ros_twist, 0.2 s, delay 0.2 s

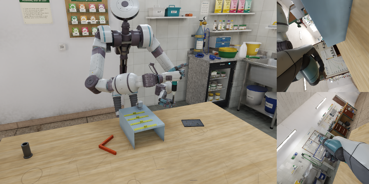R 675 216 412, -54 84 4, 84 54 2, 0, tips 86 117 98, 32 52 86, 7 52 85. L 722 146 179, 90 41 -12, -43 89 -15, 0, tips 24 -49 133, 28 -65 135, 9 -55 81. Base. Camera 1755 -470 752, -88 30 -37, 33 94 -1

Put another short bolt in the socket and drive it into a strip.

right_twist: {linear: {x: 0.000, y: 0.002, z: -0.029}, angular: {x: 0.00, y: 0.00, z: 0.00}}
right_gripper: {position: 0.000}
right_thumb: {thumb_x: 0.000, thumb_y: 0.000, thumb_z: 0.000}
right_index: {index_x: 0.000, index_y: 0.000, index_z: 0.000}
right_middle: {middle_x: 0.000, middle_y: 0.000, middle_z: 0.000}
left_twist: {linear: {x: 0.001, y: 0.003, z: -0.002}, angular: {x: 0.00, y: 0.00, z: 0.00}}
left_gripper: {position: 0.000}
left_thumb: {thumb_x: 0.000, thumb_y: 0.000, thumb_z: 0.000}
left_index: {index_x: 0.000, index_y: 0.000, index_z: 0.000}
left_middle: {middle_x: 0.000, middle_y: 0.000, middle_z: 0.000}
cmd_vel: {linear: {x: 0.000, y: 0.000}, angular: {z: 0.00}}
